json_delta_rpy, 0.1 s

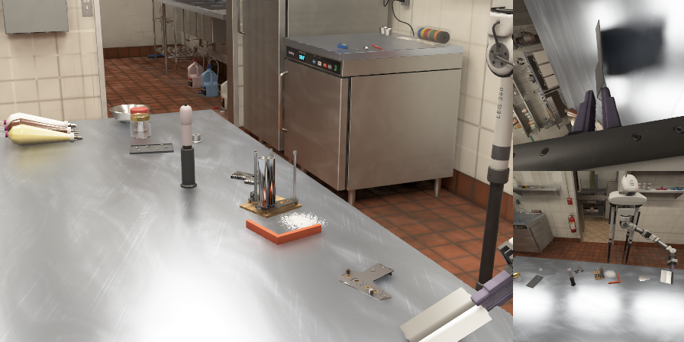R 700 510 88, 81 -16 -57, -57 8 -82, 10. Base. Camera 1420 1350 648, -34 -89 -30, -93 36 -1

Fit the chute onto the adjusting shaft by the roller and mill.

{"arm": {"position": {"x": 6.6, "y": -1.9, "z": 5.6}, "rotation": {"roll": 0.5, "pitch": 3.6, "yaw": 0.0}}}
